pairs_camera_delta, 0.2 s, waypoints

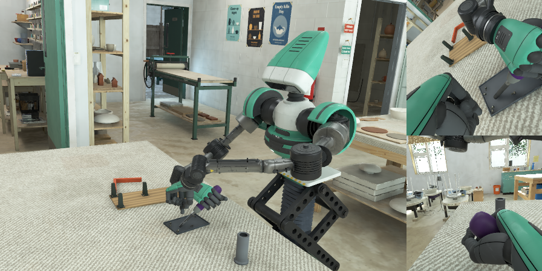R 78 266 1428, 74 66 12, 26 -12 -96, 0, tips 35 62 103, 20 35 71, 5 36 68, -9 33 63, -22 31 60. L -75 264 1316, -5 97 24, 61 22 -76, 0, tips 21 -44 81, 17 -47 124, 6 -43 74, -10 -40 66, -22 -39 60. Base. Camera 686, 5 -97 -25

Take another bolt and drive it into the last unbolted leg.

R: position x=-4 y=+7 z=+1 rotation rx=-0.9 ry=-0.6 rz=+1.9 thumb thumb_x=-1 thumb_y=+2 thumb_z=-1 index index_x=+1 index_y=+10 index_z=-17 middle middle_x=+2 middle_y=+9 middle_z=-11 ring ring_x=-1 ring_y=+11 ring_z=-9 little little_x=-1 little_y=+10 little_z=-12 | L: position x=+0 y=+0 z=+0 thumb thumb_x=+0 thumb_y=+0 thumb_z=+0 index index_x=+0 index_y=-2 index_z=+1 middle middle_x=+0 middle_y=+0 middle_z=+0 ring ring_x=+0 ring_y=+0 ring_z=+0 | base forward=+0 left=+0 turn_left=+0.0
